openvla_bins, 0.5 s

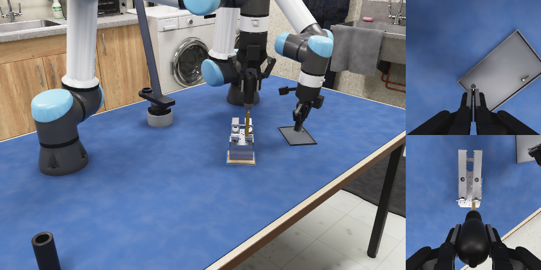R 134 -147 1043, -1 89 46, 100 3 -5, 35. L 329 -36 1257, -12 87 48, 58 -33 74, 2. Camera 592, -1 -90 -44

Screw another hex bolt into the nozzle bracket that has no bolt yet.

128 128 128 128 128 128 0 130 110 109 151 78 173 0
